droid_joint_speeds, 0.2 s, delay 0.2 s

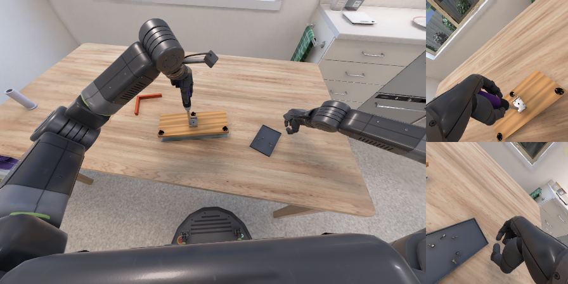R joints 76 75 -90 116 44 -55 63, 471 -353 57, 0 1 -100, 99 -12 0, 1, tips 17 36 106, 18 59 108, 7 44 74, -10 40 66, -21 39 60. L joints 77 22 -57 102 46 -102 54, 526 61 207, -7 4 -100, -99 10 7, 22, tips 15 -26 124, 24 -61 125, 6 -65 125, -11 -43 57, -22 -41 51. Torso joints 243. Base. Head -3 53. Camera 108 -6 557, 53 -3 -85, -6 -100 0

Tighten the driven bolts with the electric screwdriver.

[0.00, 0.00, 0.00, 0.00, 0.00, 0.00, 0.00, 0.99, 0.000, 0.000, 0.000, 0.000, 0.000, 0.000, 0.000, 0.000, 0.000, 0.000, 0.000, 0.000, 0.000, 0.000, 0.000, 0.00, 0.00, 0.00, 0.00, 0.00, 0.00, 0.00, 0.93, 0.000, 0.000, 0.000, 0.000, 0.000, 0.000, 0.000, 0.000, 0.000, 0.000, 0.000, 0.000, 0.000, 0.000, 0.000, 0.000, 0.000, 0.000, 0.00, 0.00, 0.00]
